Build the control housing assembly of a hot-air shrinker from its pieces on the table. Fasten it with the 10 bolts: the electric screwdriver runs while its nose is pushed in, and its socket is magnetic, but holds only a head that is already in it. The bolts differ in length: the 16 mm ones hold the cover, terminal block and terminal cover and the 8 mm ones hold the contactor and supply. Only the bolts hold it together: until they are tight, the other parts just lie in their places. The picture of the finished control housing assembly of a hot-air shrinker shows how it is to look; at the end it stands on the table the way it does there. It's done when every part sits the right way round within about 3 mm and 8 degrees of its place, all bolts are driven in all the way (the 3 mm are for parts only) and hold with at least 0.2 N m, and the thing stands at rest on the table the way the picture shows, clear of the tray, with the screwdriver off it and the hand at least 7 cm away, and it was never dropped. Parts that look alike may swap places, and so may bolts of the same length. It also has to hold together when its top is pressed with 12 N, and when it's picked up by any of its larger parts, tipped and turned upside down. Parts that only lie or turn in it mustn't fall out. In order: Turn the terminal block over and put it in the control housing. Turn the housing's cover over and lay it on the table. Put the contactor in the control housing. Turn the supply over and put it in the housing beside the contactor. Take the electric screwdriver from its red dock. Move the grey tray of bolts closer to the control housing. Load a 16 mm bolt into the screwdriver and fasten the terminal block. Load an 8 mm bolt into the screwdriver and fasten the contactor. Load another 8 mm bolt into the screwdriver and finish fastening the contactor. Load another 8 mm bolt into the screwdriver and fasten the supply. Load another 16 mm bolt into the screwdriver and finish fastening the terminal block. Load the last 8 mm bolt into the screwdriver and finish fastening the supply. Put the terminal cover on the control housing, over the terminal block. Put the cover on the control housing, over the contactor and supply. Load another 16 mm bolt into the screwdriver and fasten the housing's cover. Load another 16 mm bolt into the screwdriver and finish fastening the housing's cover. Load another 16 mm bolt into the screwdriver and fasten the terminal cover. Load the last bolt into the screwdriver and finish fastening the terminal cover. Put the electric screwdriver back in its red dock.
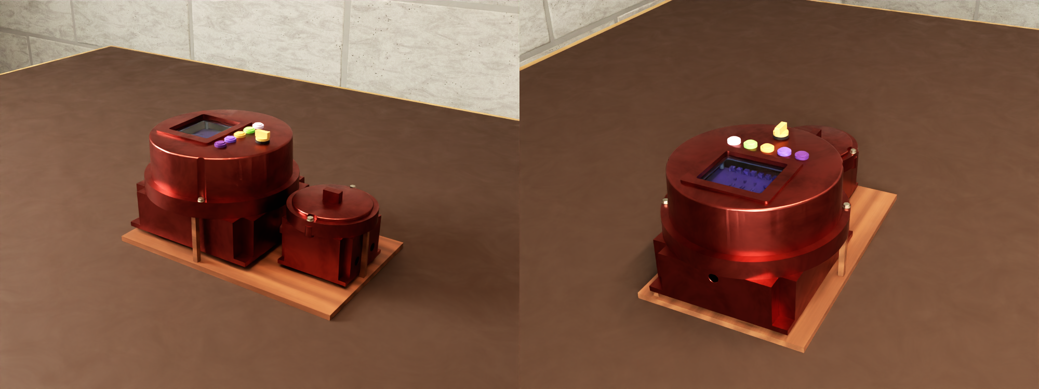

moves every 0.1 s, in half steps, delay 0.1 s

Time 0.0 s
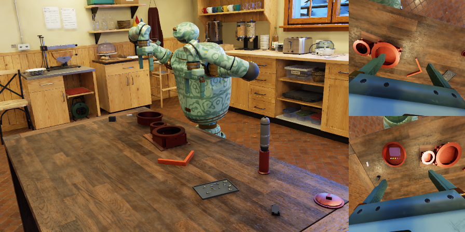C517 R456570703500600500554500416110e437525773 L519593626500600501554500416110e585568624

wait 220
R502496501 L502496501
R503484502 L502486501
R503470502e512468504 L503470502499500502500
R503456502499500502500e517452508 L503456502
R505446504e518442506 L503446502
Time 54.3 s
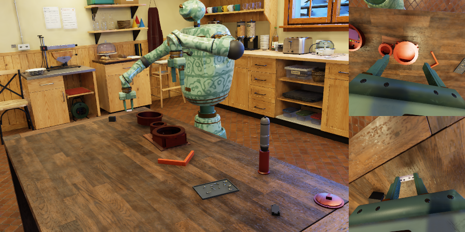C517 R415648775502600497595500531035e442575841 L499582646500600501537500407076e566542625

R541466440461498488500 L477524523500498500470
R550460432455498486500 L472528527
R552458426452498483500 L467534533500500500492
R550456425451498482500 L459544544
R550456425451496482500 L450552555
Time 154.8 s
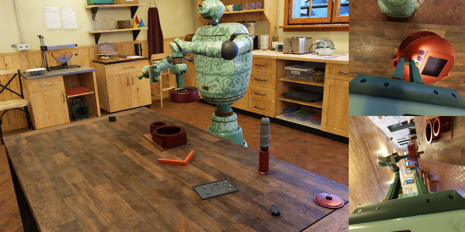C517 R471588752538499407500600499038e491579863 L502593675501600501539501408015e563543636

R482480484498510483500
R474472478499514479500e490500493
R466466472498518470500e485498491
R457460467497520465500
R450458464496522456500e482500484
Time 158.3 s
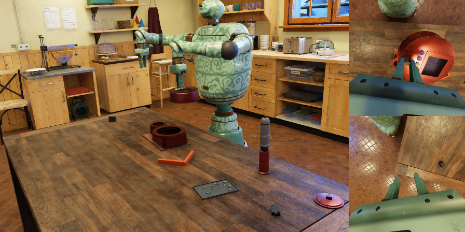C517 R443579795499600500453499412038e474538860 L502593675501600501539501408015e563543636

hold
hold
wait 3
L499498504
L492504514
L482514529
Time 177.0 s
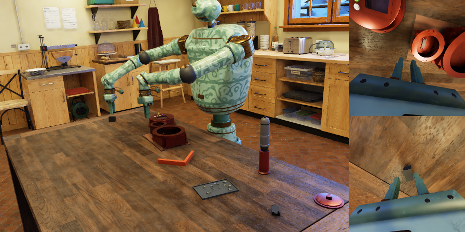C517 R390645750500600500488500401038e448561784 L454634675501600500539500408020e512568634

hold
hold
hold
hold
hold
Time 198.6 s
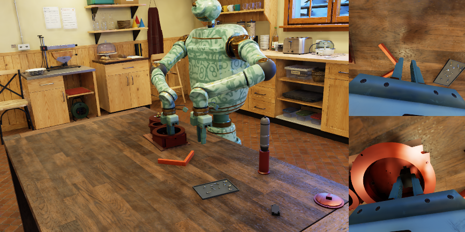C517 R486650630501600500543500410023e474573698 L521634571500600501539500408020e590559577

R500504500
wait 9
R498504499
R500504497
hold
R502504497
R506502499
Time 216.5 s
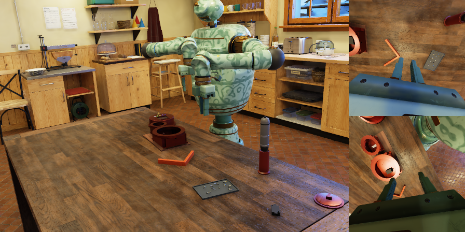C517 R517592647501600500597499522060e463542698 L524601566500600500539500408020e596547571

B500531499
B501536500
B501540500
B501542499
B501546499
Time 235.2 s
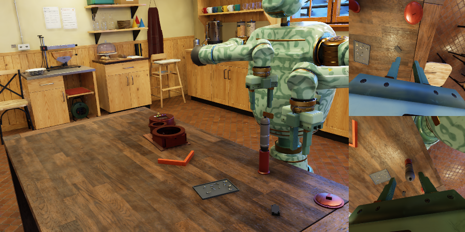C517 R578592545501600500598499521060e526542595 L583606465500600501550500413034e655549467

L471584516500444500500
L465590516499438502500
L464594518499436502500
L467596518499436502500
L471592516499442502500
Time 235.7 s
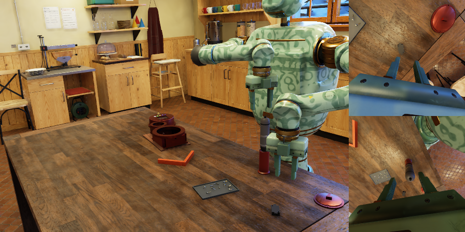C517 R578592545501600500598499521060e526542595 L574631469501600501588499453037e644559469

L474584511499450502500
L484562508499468502500
L495540504
L499524502
L500518500
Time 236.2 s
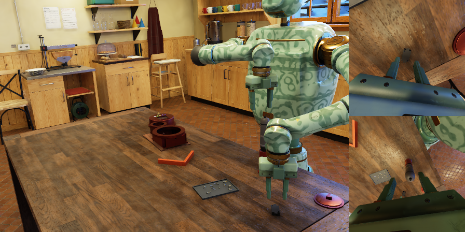C517 R578592545501600500598499521060e526542595 L571646470501600500597499476037e638567471

L500510500
hold
hold
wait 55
L499506502
L496516502
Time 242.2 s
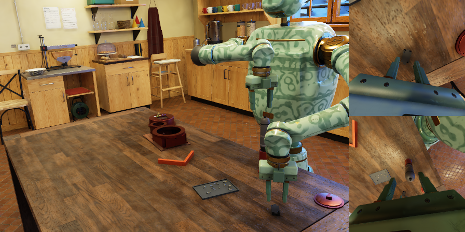C517 R578592545501600500598499521060e526542595 L570648470500600500597500476037e638567472

L496526502502500501500
L497530500
L499528502
L499522502
L500514500
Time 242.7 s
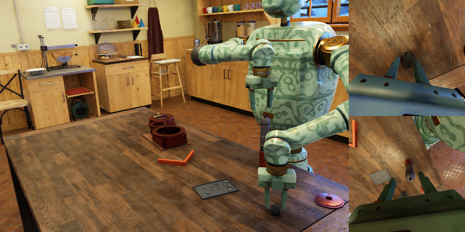C517 R578592545501600500598499521060e526542595 L570655470500600501597500476037e636571474

L500508500
L500504500
L500504500
L502504501
hold
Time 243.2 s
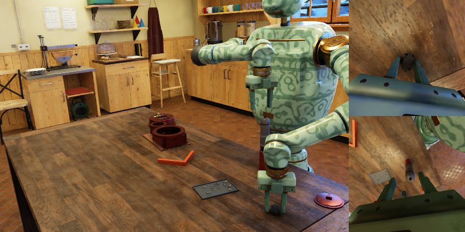C517 R578592545501600500598499521060e526542595 L570657470500600501597501476037e636572474

hold
L500498500500500500463
hold
hold
hold
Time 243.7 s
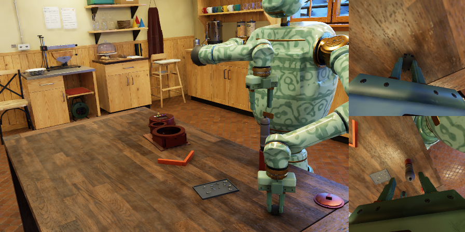C517 R578592545501600500598499521060e526542595 L570657470500600501597501476024e636572474

hold
L502494501
L502486501
L500474500
L499464502
L499464502
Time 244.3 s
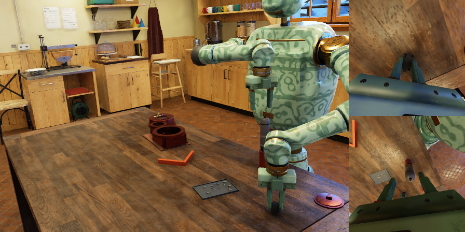C517 R578592545501600500598499521060e526542595 L570652470499600501597501476024e637570473

L502474501
L502486501501500498500
hold
hold
hold
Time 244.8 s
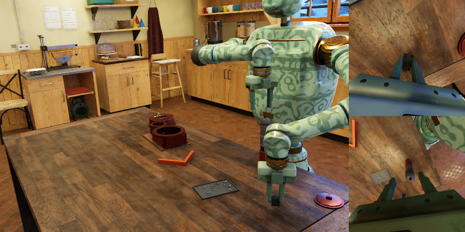C517 R578592545501600500598499521060e526542595 L570649470500600501597500476024e637568472

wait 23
R494500508 L500490507
R485498516 L500480517
R467498530 L498460533
R449500544 L494442548
R437502557e454508568 L491428561
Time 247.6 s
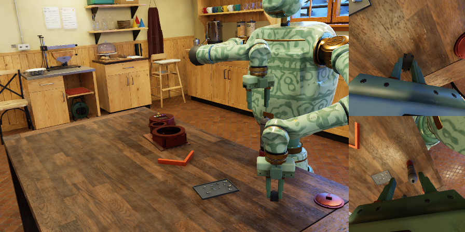C517 R573592550501600500598499521060e520542603 L569643475500600501597500476024e638565471

R430500563 L490424570e487464490
R428500566 L491420568500502500500
R429500567500500503500 L491418566
R431498568e469506592 L489420567
R431496568 L487424570
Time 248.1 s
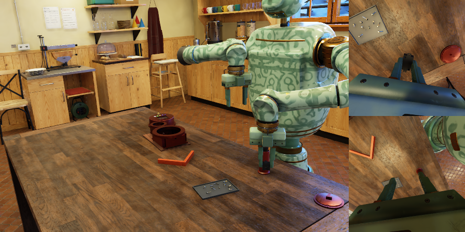C517 R554592566500600499598500521060e509544626 L567622493499600500597501475024e634556469

R429496567 L489424572500500497500
R428498566 L489424572
R427500567e497512598 L489426567
R427502567 L491434561
R433502562 L496452545
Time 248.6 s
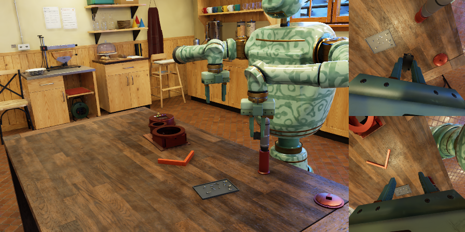C517 R535592584500600499598500521060e506547653 L564602511500600500597500475024e623544471

R440502553 L497468528
R457500538 L499482512
R474498525 L500494503500502500500
R489498512
R498500503
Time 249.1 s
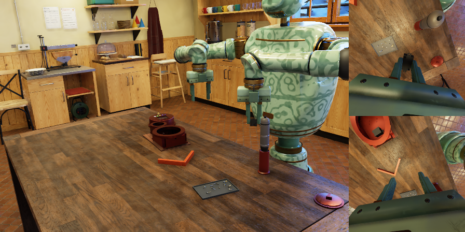C517 R523592595500600499598500521060e508548666 L563597516501600500597499474024e620541472

hold
hold
R502498501
B500499500
B500495500
B500487500
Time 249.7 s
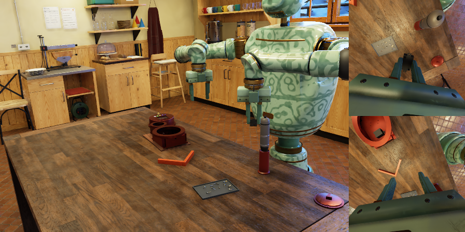C517 R523592596500600500598500521060e508548667 L563597516500600500597500474024e620541473

B500479500
L498498506 B499473500
B499466500
B499459500
B499455500
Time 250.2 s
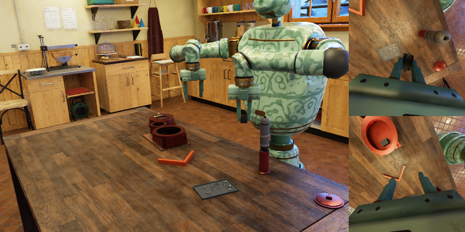C517 R514592610500600500598500521060e500547680 L555597530500600500597500474024e611541486

B499450500
B499447500
B499444500
B499441500
B499441500
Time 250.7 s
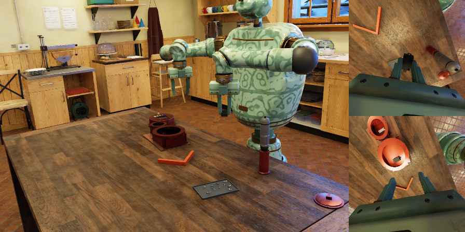C517 R499592635500600500598500521060e485548705 L540597555501600500597499474024e596541512

B499442500
B499443501
B499447501
B499451500
B499454500
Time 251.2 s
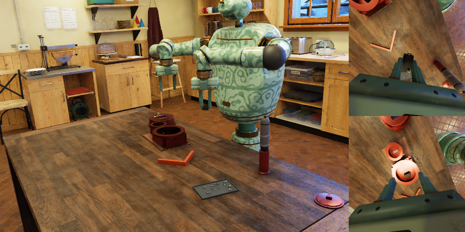C517 R484592660500600499598500522060e469548731 L524597581501600500597499474024e581541537

B499460500
B499465500
B499472500
B499480500
B500487500
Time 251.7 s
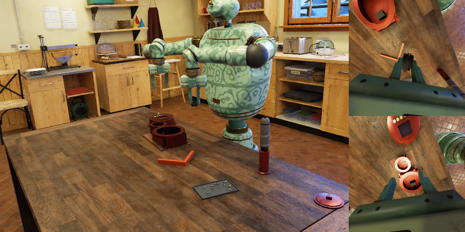C517 R475592675500600499598500522060e461548745 L516597596501600500597499474024e573541552

hold
hold
hold
hold
hold
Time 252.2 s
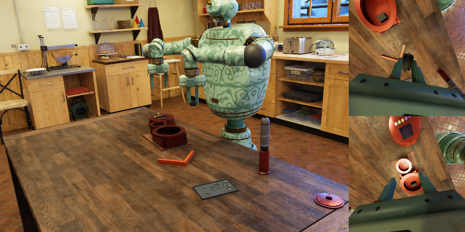C517 R475592676500600500598500522060e460548746 L515597596501600500597499474024e572541553

hold
hold
hold
hold
hold
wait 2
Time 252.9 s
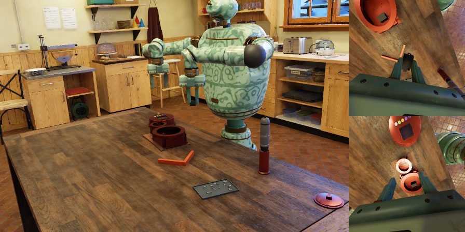C517 R474592676500600500598500522060e460548746 L515597596501600500597499474024e572541553

R502500501500500500503
R498502499500504500500 L499500504504498501500
R496504495500510500492 L498502509511494498500
R494508488500522500500 L495508516522486497500
R490514483500538500500 L492514527535478497500
R486522475500554500500 L492516534544472498500
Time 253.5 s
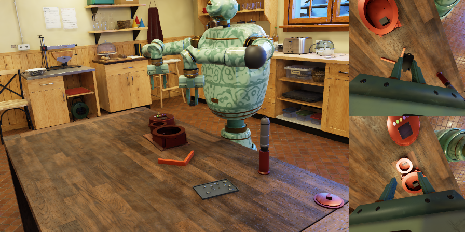C517 R473594674500600500600500509056e459548744 L514598599502599512598500482024e573545552

R483528467500566500500 L488514536548470499500
R479530464500574500500 L487514538550470500500
R478532466500576500503 L485514536550470503500
R480530467499568502500 L483512535551468506500
R485524471499556502494e498512476 L483512535551468509500
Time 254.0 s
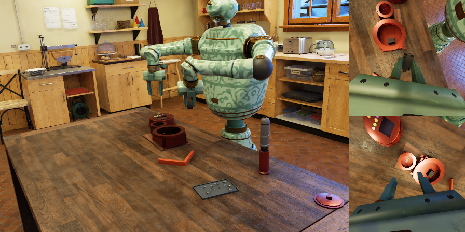C517 R468602665500600501585500448059e458548736 L510602609493584553599502510024e582557551

R488516479497542500500 L483512532550470510500
R492508487497526500500 L481510531549470515500
R499504492495512496500 L479508532548468516500
R506502492490504493500 L480506530547468521500
R515504486480500483500 L480506527546468522500
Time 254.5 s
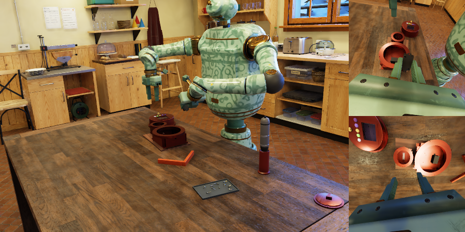C517 R466605660502600498567497426053e458551734 L505605617466551579592501539024e594572554

R521506478469500471500 L481506526545468527500
R525508474461500465500 L481506526542470527500
R526508472459500464500 L482506524541470526500
R526506472459500464500 L485506516533474520500e535584567
R526504472459500464500 L490504510522482514500
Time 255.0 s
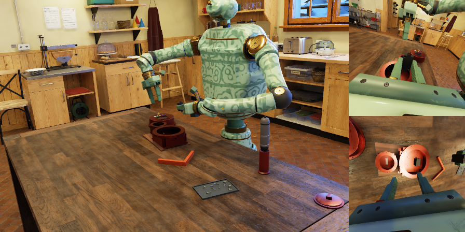C517 R471607654529591469561458433053e462562744 L500607623437509577578500563024e605593567

R526502472458500463500 L495502506513490510500e516542542
R525502474458500463500
R525502474458500463500
R525500474458500466500 L502498501
R526500472459500464500
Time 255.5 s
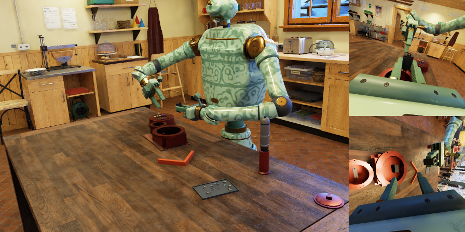C517 R478608647554558440539419457053e469576750 L499607624432500573573499568024e607598572

R524498475459500464500
R524496475458502463500
R525496474459502464500
R533496470466500469500e551572466
R539498465474500478500e553568460
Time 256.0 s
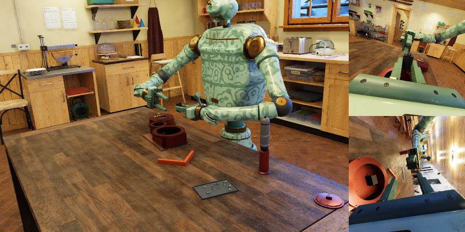C517 R484607640566513426509401491053e480594745 L499607624432500573573499568024e607598572

R540500460485500486500e546554459
R537500461494500495500
R532500464498500499500
R525498471
R516498482
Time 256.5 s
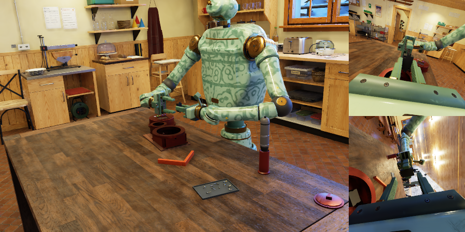C517 R493607630567499426500400501053e487602737 L499607624432500573573499568024e607598572

hold
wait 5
R500500500
hold
hold
hold
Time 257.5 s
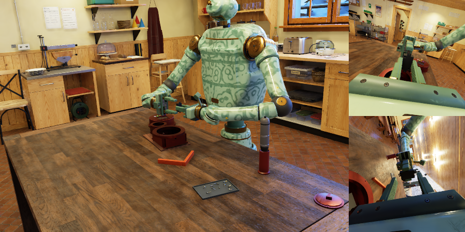C517 R495607628567500426500400501053e487603735 L499607624432500573573499568024e607598572

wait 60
R504498498
R509498492500502497500
R512498487
R514498485
R512498487
R509500492
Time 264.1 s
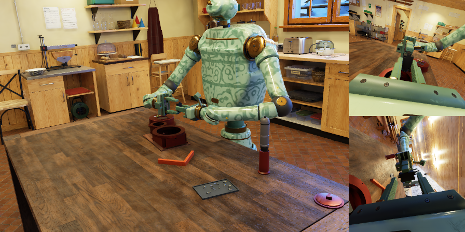C517 R498607625566499425499400501053e488604733 L499607624432500573573499568024e607598572

R506500495
R504498495
hold
hold
R502498501500500500460
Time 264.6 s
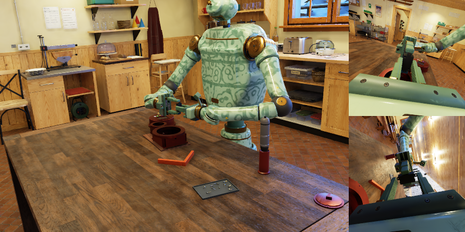C517 R499607624566499425499400501053e488604733 L499607624432500573573499568024e607598572

R502498501500500500460
R500500500500500500460
R500500500500500500490
R500500500500500500490
R502498501500500500490
hold
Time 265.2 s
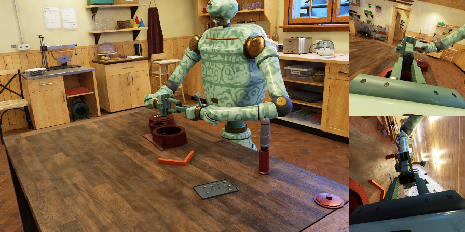C517 R499607624566499425499400501040e488604733 L499607624432500573573499568024e607598572

hold
R500500500
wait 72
L502500501500500500525
hold
hold
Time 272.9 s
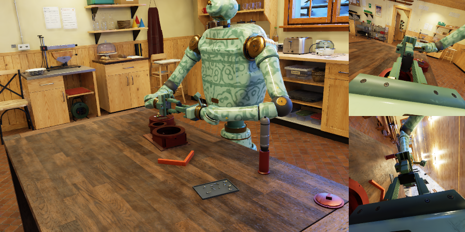C517 R499607624566499425499400501040e488604733 L499608624432500573573499568049e607598572

hold
hold
R494498508 L506498492
R485498516 L517500480e519500502
R472500534505500504500 L536500462e539496505
R458502549511500508500 L551498446498504499500e552490501
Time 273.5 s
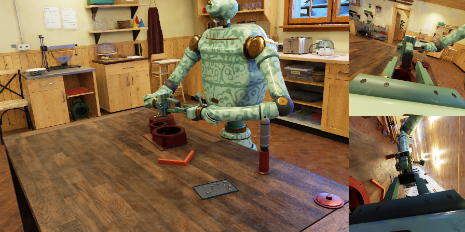C517 R496607626566499425499400500040e487603736 L501608621432500573573499568049e611598572

R459502547523500520500 L549496445483516492500
R472504534533498530500 L538496453470528483500e492440444
R478504523539498535500 L526494459461538478500
R480504523542498537500 L521496463455542476500
R481504526541498539500 L519496462452542477500
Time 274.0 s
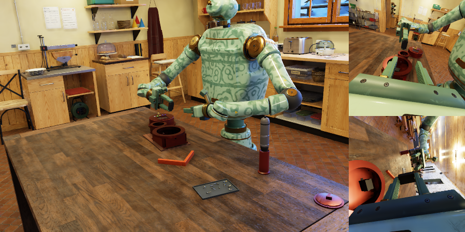C517 R488608636562535430523406474040e474588744 L512607608451525584587503550049e609583560

R480504527539498537500 L520496460450540480500
R478502526541500536500 L520496457449540484500
R475500526542500537500 L518496456450542487500
R474500528542500537500 L517494455447542490500
R477500528541500536500 L512492454446542495500
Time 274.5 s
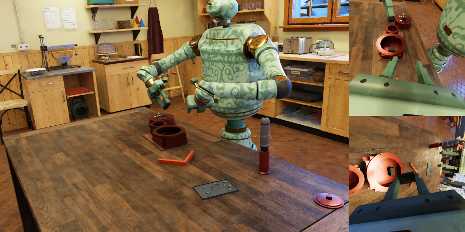C517 R482609643543577452551436443040e464571740 L517606597489567574599503512049e594570553

R478496529541498536500 L513490452447542500500
R474494531542498537500 L515490451446542505500
R474494531541500536500 L512490451448542509500
R478492529541500536500 L509488452449542511500
R482492524533500530500 L508486453451540515500
